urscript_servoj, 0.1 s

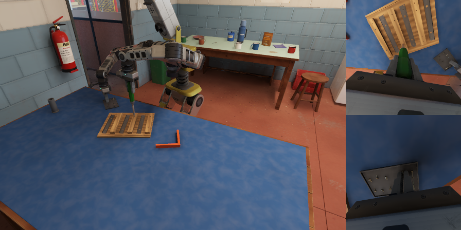R joints 61 64 -78 102 -105 79 56, 418 -319 15, 0 1 -100, -30 -96 -1, 5. L joints 116 17 -107 97 -66 79 84, 410 24 215, 1 1 -100, 17 -99 -1, 28. Torso joints 358. Base. Camera 977 959 734, -59 -60 -55, -71 70 -1
servoj([1.0679, 1.1100, -1.3573, 1.7806, -1.8362, 1.3801, 0.9720]) # right
rq_move(243) # right
servoj([2.0227, 0.2923, -1.8721, 1.6959, -1.1589, 1.3731, 1.4714]) # left
rq_move(191) # left
set_torso([0.358])
set_base([0.000, 0.000, 0.0000])

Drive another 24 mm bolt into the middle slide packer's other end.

servoj([1.0652, 1.1091, -1.3584, 1.7779, -1.8383, 1.3768, 0.9711]) # right
rq_move(238) # right
servoj([2.0241, 0.2921, -1.8705, 1.6950, -1.1571, 1.3750, 1.4718]) # left
rq_move(255) # left
